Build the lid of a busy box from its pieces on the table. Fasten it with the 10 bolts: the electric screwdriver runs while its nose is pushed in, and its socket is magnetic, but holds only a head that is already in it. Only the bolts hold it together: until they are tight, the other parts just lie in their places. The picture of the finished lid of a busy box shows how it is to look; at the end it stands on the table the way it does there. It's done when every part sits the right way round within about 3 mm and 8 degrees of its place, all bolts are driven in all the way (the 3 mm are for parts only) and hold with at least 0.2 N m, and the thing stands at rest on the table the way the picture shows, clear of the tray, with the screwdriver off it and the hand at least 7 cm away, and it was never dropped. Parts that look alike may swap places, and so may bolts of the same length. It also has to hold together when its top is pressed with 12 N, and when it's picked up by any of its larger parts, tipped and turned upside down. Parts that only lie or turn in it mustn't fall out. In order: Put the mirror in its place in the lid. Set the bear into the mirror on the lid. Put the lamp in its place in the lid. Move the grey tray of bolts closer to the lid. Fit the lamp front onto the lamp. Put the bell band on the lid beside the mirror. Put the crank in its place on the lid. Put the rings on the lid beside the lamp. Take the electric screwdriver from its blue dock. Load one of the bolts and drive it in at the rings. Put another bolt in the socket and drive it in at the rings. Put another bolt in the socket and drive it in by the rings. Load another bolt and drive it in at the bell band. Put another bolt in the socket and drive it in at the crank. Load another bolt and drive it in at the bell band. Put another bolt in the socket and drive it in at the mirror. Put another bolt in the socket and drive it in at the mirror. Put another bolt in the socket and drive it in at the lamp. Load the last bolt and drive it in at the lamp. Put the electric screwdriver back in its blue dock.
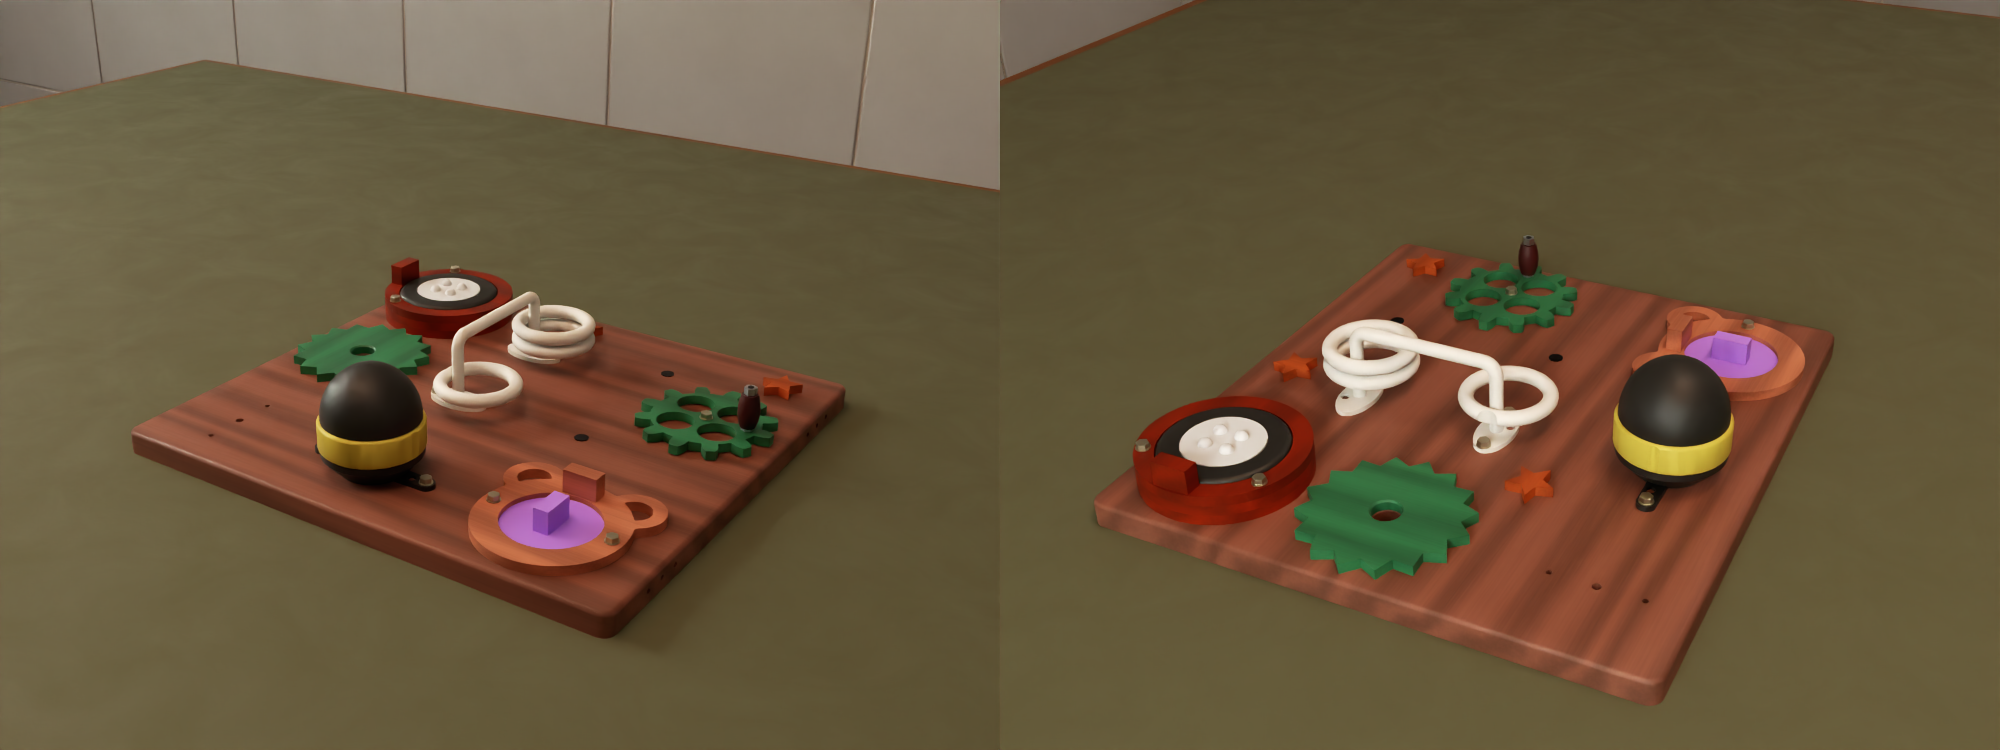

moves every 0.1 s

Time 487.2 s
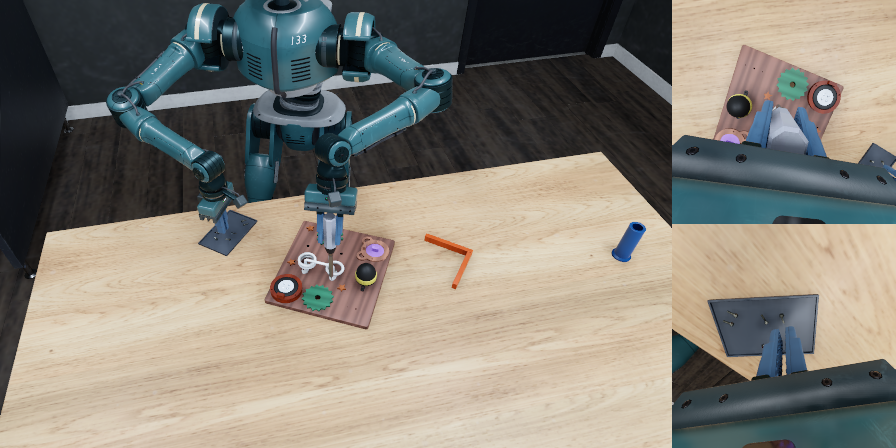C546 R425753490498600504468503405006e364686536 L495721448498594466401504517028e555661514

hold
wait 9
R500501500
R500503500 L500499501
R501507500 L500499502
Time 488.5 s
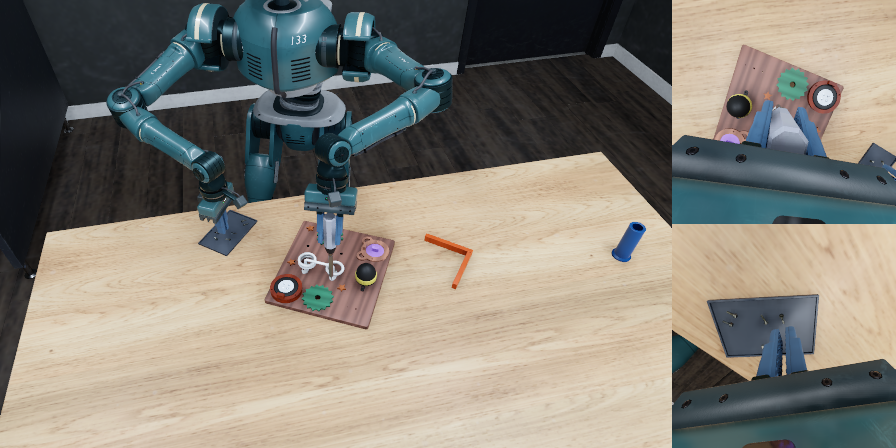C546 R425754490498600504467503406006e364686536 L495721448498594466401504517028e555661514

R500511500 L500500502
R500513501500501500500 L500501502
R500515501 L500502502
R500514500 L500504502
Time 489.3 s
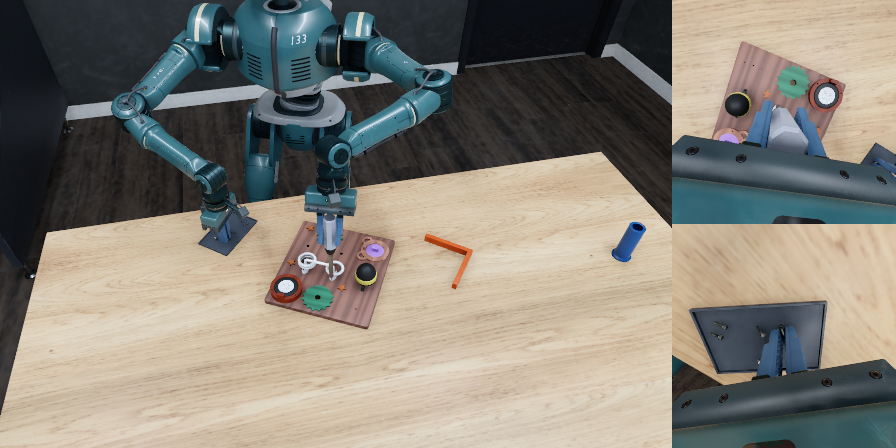C546 R425763490498600504467503406006e365690536 L495724449498594466401504517028e555662514

R500501500
L500506501
hold
hold
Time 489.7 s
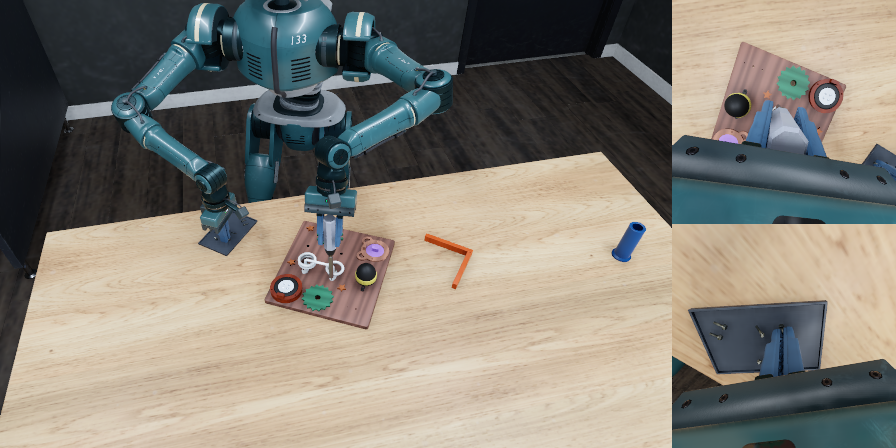C546 R425763490498600504467503406002e365690536 L494724449498594465401504516028e555662514

R500501500500500500497
hold
hold
hold
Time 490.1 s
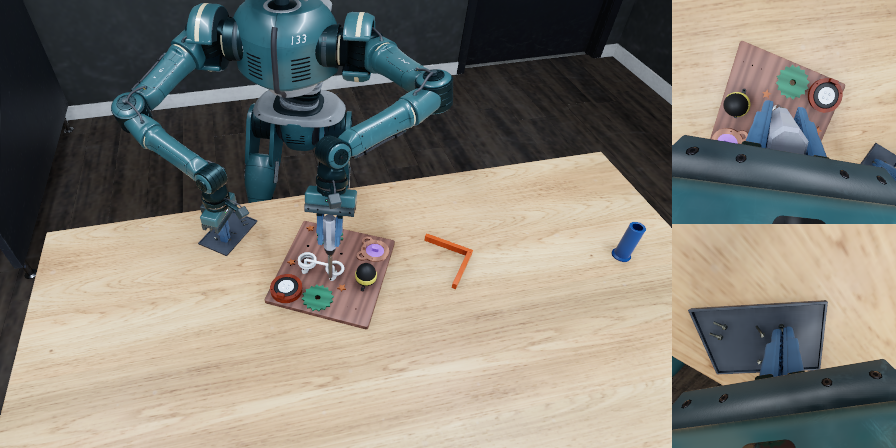C546 R425763490498600504467503406002e365690536 L494724449497594466401503516028e555662514

hold
hold
hold
hold
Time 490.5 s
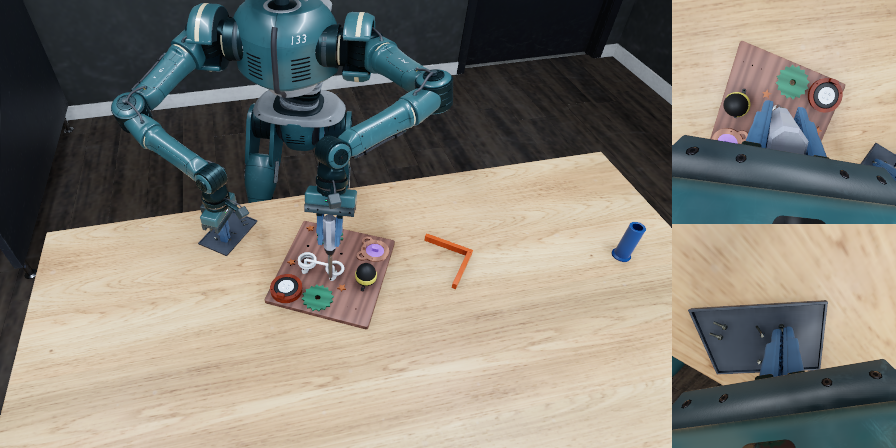C546 R425763490498600504467503406002e365690536 L494724449497594466401503517028e555662514

hold
hold
hold
hold
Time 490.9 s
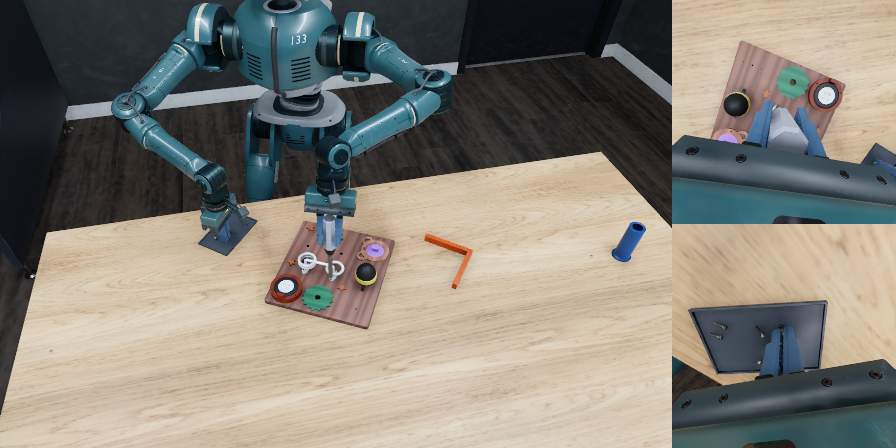C546 R425763490498600504467503406002e365690536 L494724449497594466401503517028e555662514

hold
hold
hold
hold
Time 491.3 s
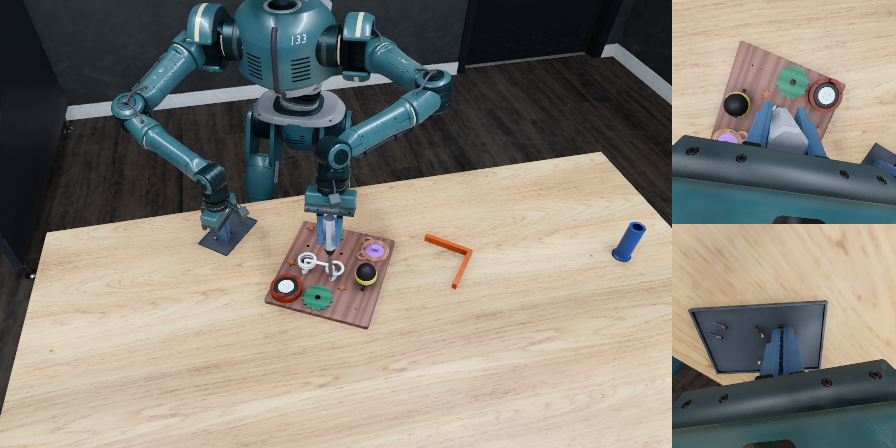C546 R425763490498600504467503406002e365690536 L494724449497594465401503516028e555662514

hold
hold
hold
hold
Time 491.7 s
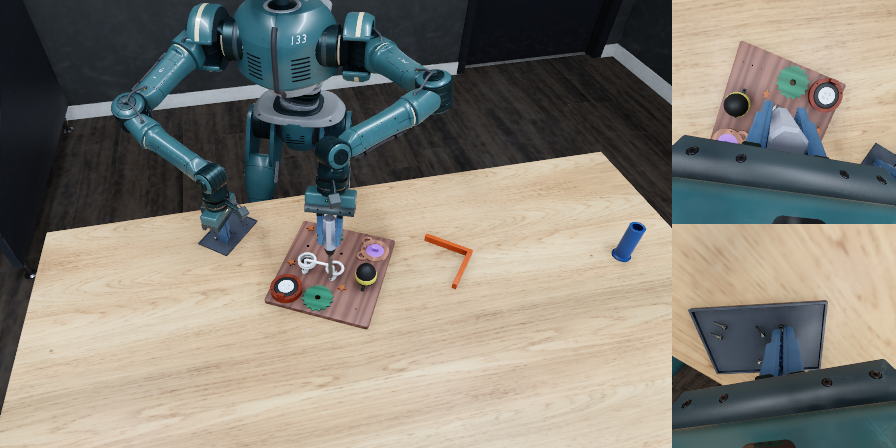C546 R425763490498600504467503406002e365690536 L494724449497594466401503517028e555662514

hold
hold
hold
hold
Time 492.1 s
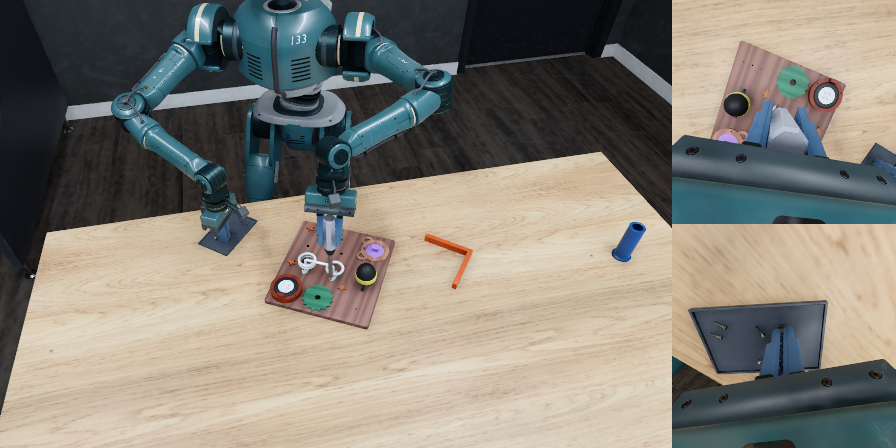C546 R425763490498600504467503406002e365690536 L494724449497594466401503517028e555662514

hold
hold
hold
hold
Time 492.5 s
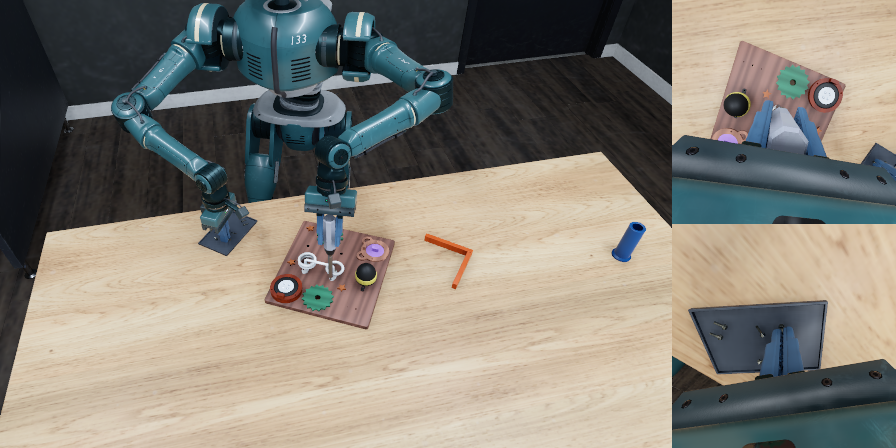C546 R425763490498600504467503406002e365690536 L494724449498594466401503517028e555662514

hold
hold
hold
hold
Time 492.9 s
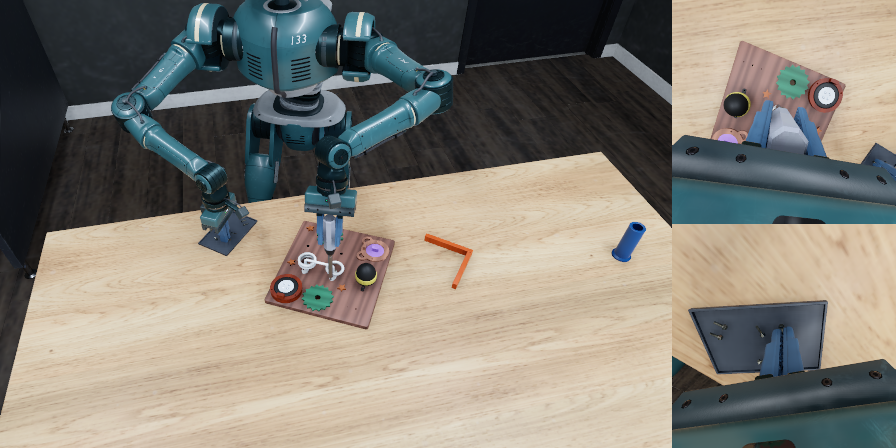C546 R425763490498600504467503406002e365690536 L494724449497594466401503517028e555662514

hold
hold
hold
hold
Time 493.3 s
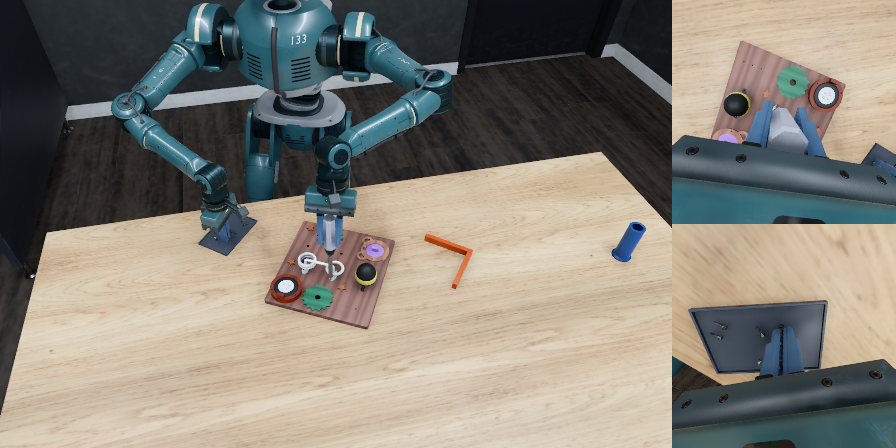C546 R425763490498600504467503406002e365690536 L494724449497594466401503516028e555662514

hold
L501503501
L501501501
L502502500
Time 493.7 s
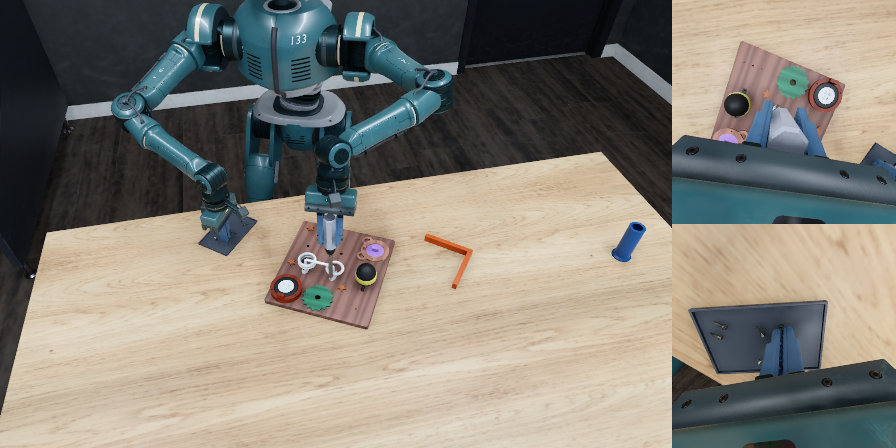C546 R425763490498600504467503406002e365690536 L494724449497594465401503517028e556662514

L502503499
L502503499
L502502501
L502502502
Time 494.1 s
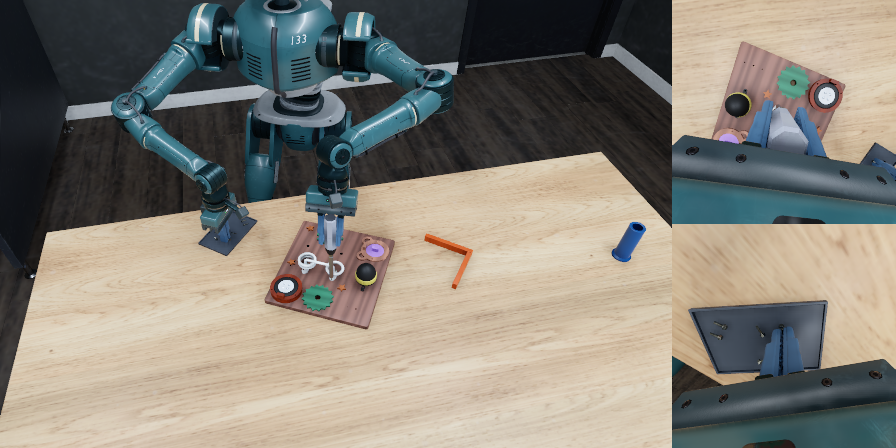C546 R425763490498600504467503406002e365690536 L495724449497594466401503517028e556662514

L501502503
L499502502
L498502502
L498502501
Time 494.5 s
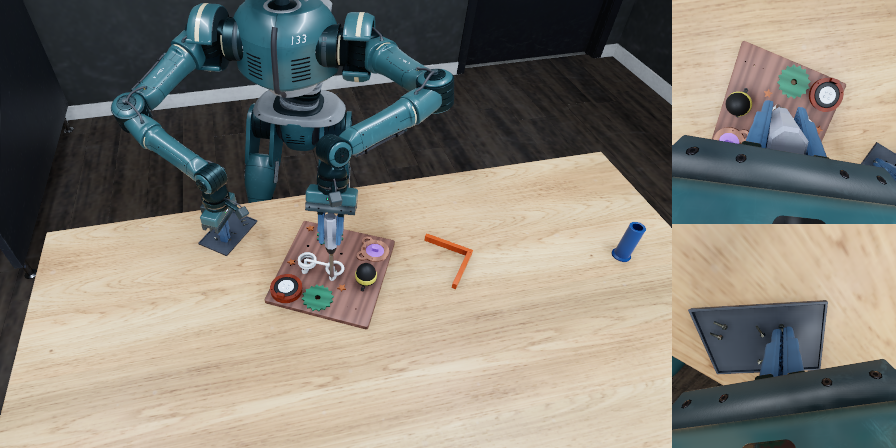C546 R425763490498600504467503406002e365690536 L495724450498594465401504516028e556662514

L498501499
L498499498
L499499498
L501500499
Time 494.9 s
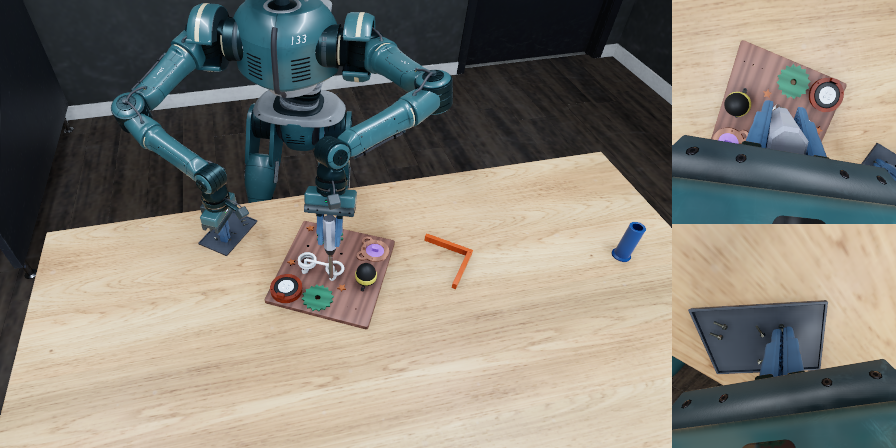C546 R425763490498600504467503406002e365690536 L494724449498594466401504517028e555662514

L502501499
L501501500
L500501501
L500501501
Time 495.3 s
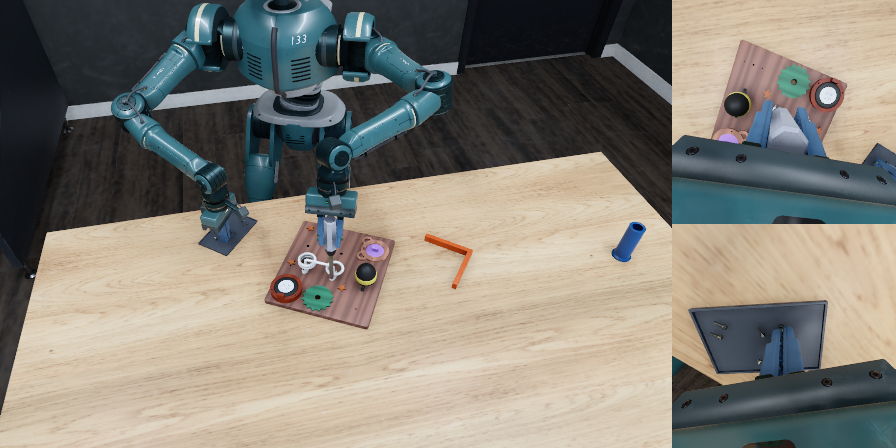C546 R425763490498600504467503406002e365690536 L495725449498594466401504517028e555663514

L500501501
hold
L500500500
hold
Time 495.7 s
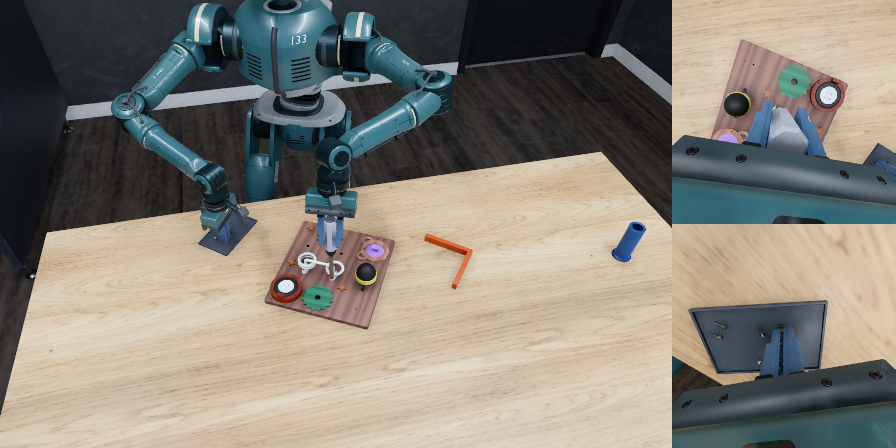C546 R425763490498600504467503406002e365690536 L495725449498594466401504517028e555663514

hold
Le502525500
Re501499499
Le501509500
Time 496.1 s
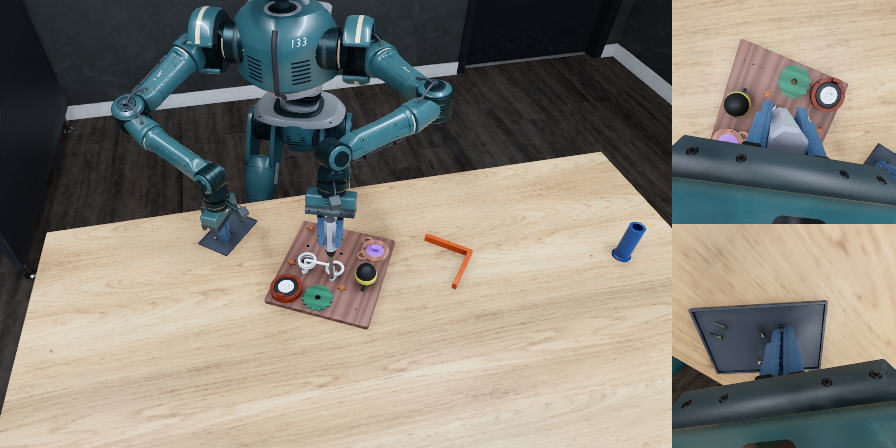C546 R425763490498600504467503406002e365691536 L495725449498594466401504516028e556668514

hold
R500501501
R501496500 L500501500
R502490500500500499500 L500502500
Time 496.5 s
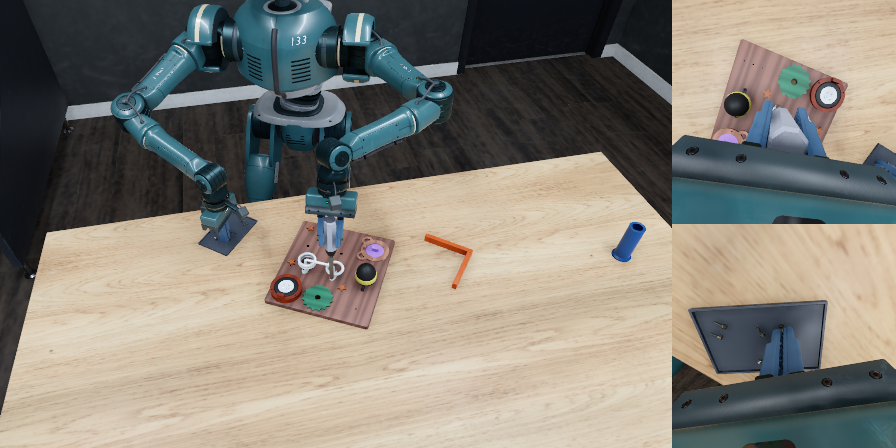C546 R425763490498600504467503406002e365690536 L495725449498594466401504517028e556669514

R507484497499499494500 L500503500
R511482495498499489500 L500505500
R518483492497498482500 L500506500
R523486489496497476500 L500506500
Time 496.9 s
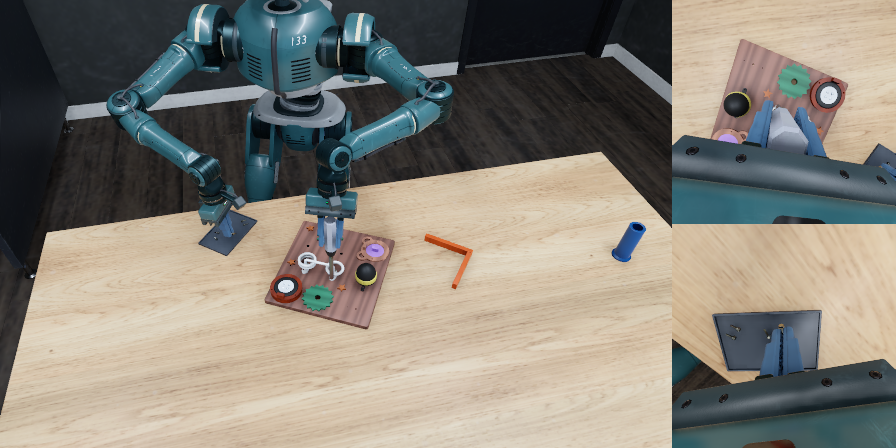C546 R430755488514599501469506405002e361689538 L495726449498594466401504517028e556669514

R527489488495497472500
R529489487494497469500
R530489486494497469500
R529489486494498469500 L500505500
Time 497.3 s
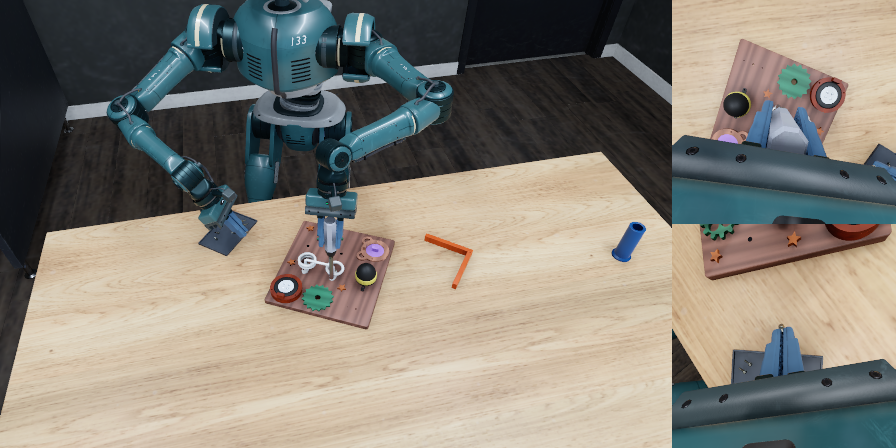C546 R442748483555584496478510403002e359698544 L495726449498594466401504517028e556669514

R528488486493498469500
R526488487492498470500
R524487486492499470500 L500505500
R524487487492499470500
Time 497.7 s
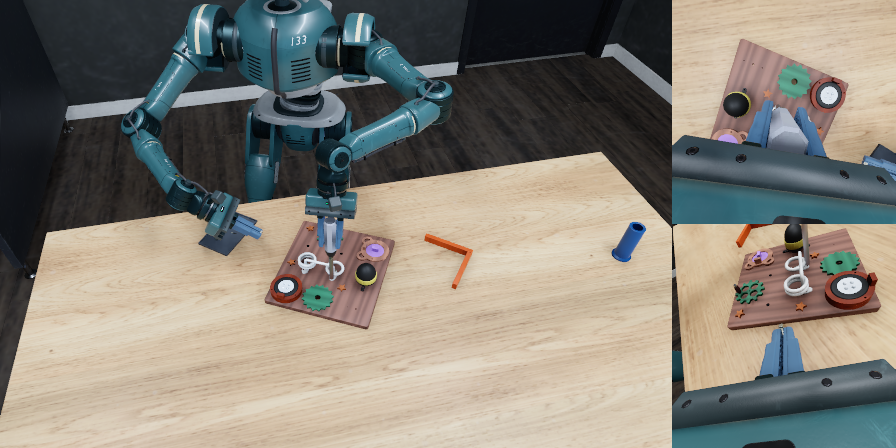C546 R453741478586550490484508402002e364711548 L495726449498594466401504516028e556669514

R521488488493499473500 L500505499
R518490490494499477500
R513493493495500483500
R508497496497500490500
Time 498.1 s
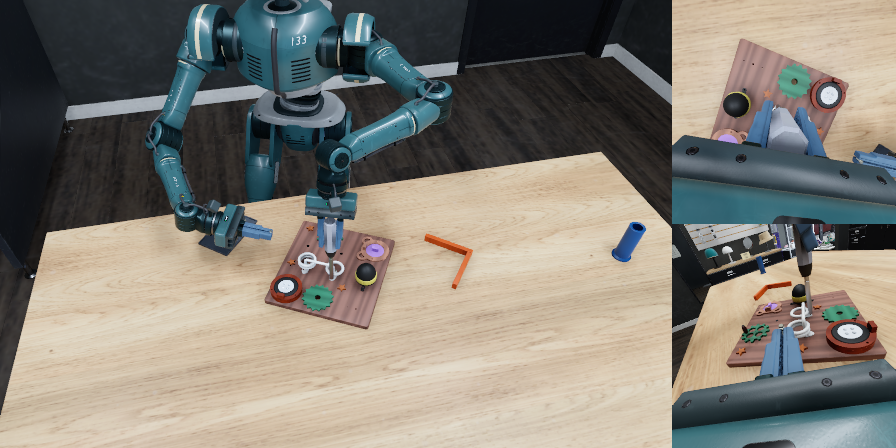C546 R459736474598517488488504401002e376722550 L495726449498594466401504517028e556669514

R504499498499500496500 L500505500
hold
hold
hold
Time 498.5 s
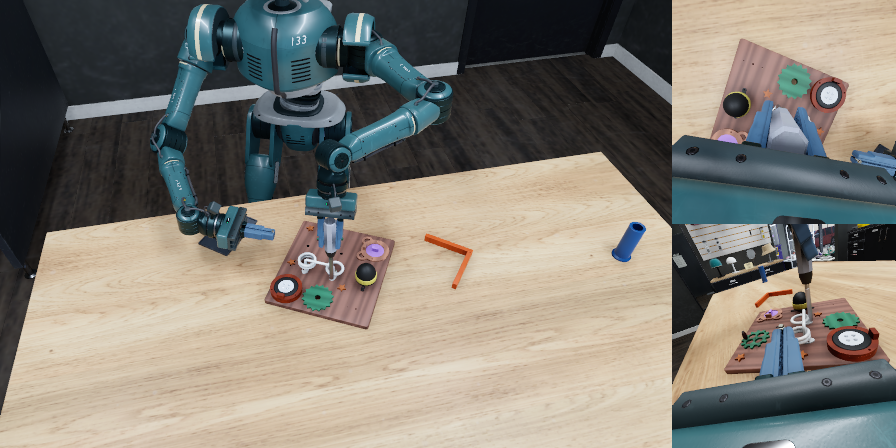C546 R460735473598513488488503401002e378723550 L495726449498594466401504517028e556669514

hold
L501505499
hold
hold
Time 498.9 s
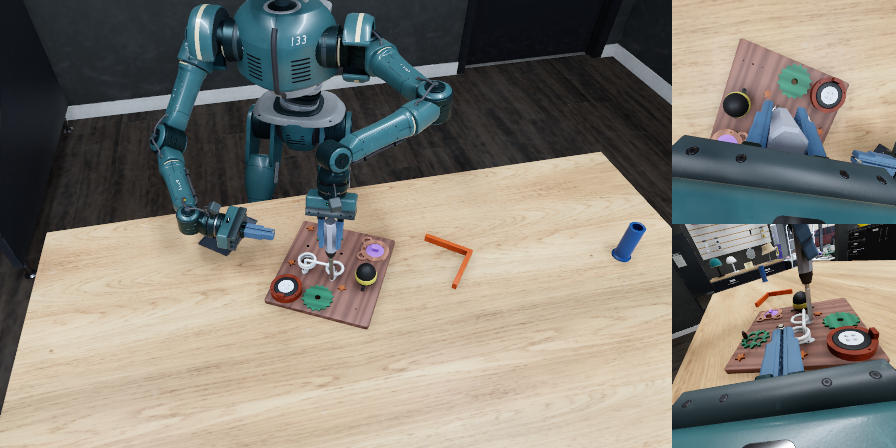C546 R460735473598513488488503401002e378723550 L495727449498594466401503517028e556670514

L500505500
hold
hold
L500505500
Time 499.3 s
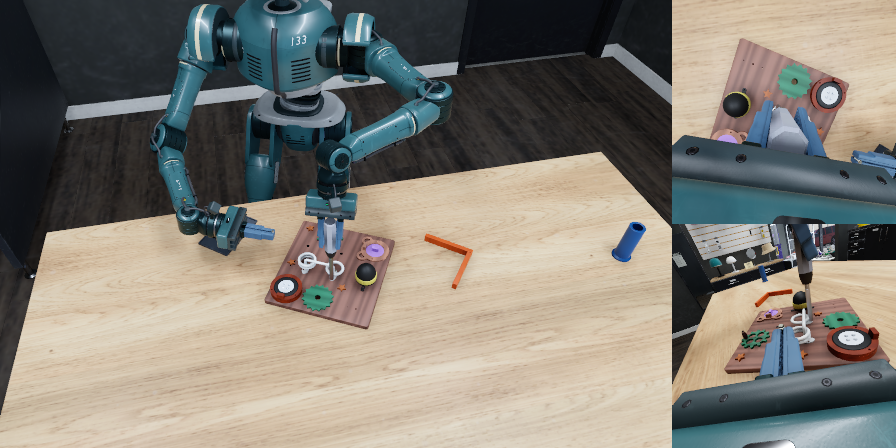C546 R460735473598513488488503401002e378723550 L495727449498594466401504517028e556670514

hold
hold
L500505499
hold
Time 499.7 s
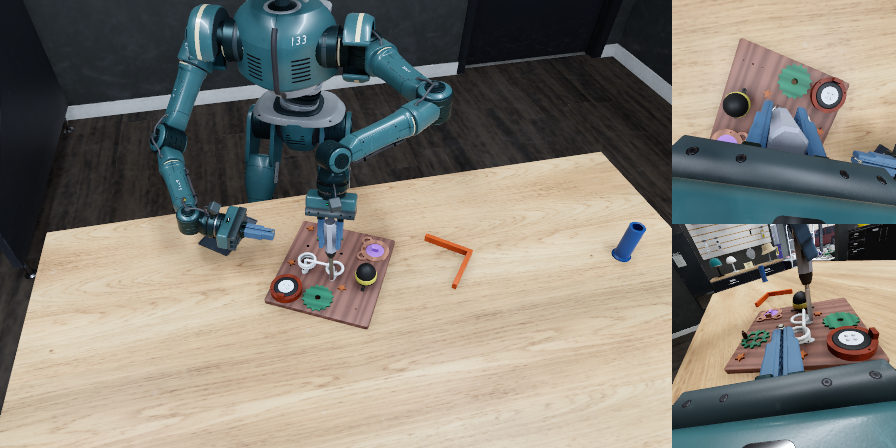C546 R460735473598513488488503401002e378723550 L495727449498594466401504517028e556670514

hold
L500505500
hold
hold
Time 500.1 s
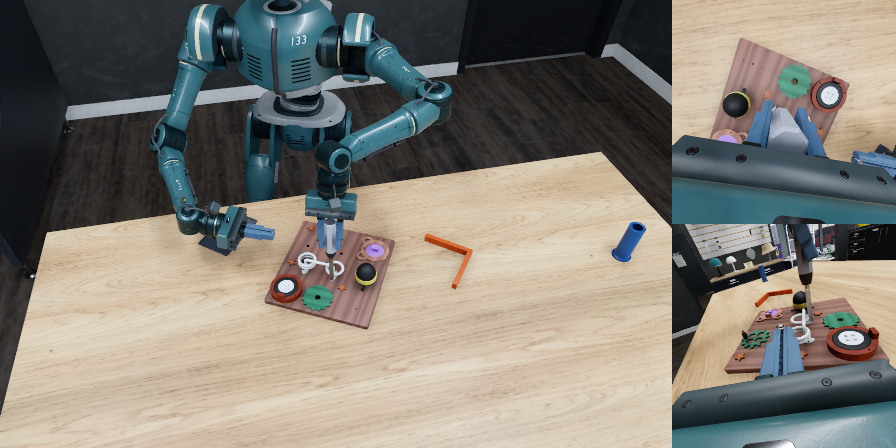C546 R460735473598513488488503401002e378723550 L495727449498594466401504517028e556670514

hold
hold
hold
hold
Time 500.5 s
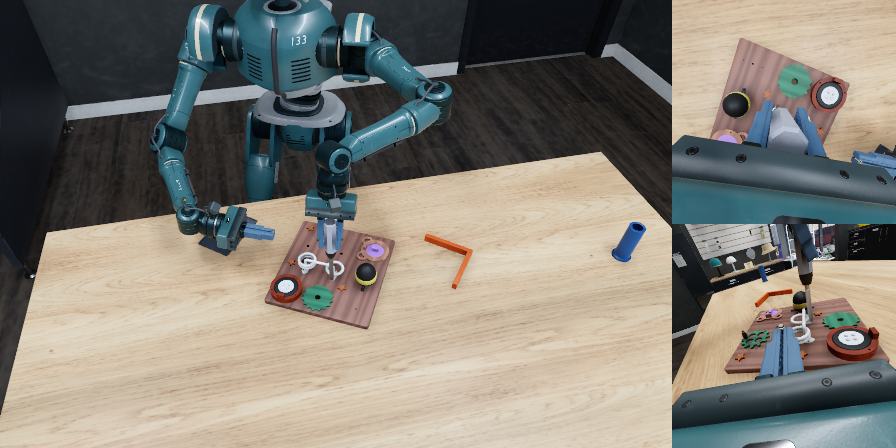C546 R460735473598513488488503401002e378723550 L495727449498594466401504517028e556670514

hold
hold
hold
hold
